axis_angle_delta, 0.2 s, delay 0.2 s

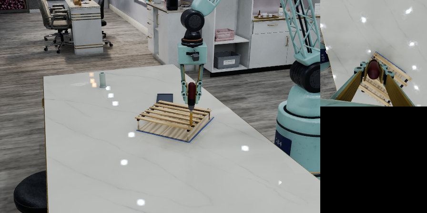R 576 -81 201, -1 0 -100, 95 -32 -1, 32. Base. Camera 1163 1347 786, -27 -88 -38, -95 30 -1

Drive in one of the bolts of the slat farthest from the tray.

position: -0.1 0.0 -0.4; rotation: 0.29 -0.95 -0.14 0.2; gripper: 1.5
base: 0.0 0.0 0.0
